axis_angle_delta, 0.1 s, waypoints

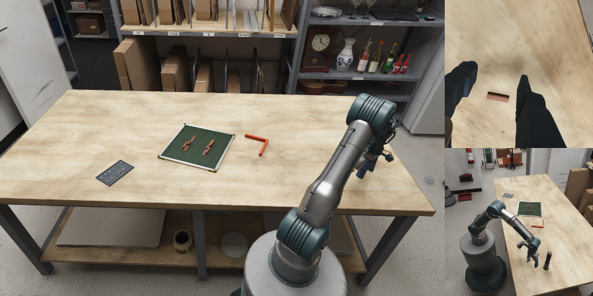R 443 -367 41, -9 7 -99, -62 77 12, 66. Base. Camera -471 240 926, 77 2 -63, 3 -100 1

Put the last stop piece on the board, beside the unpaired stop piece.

position: 0.4 0.4 -0.8; rotation: 0.62 -0.77 -0.16 0.5
base: 0.0 -0.1 0.0
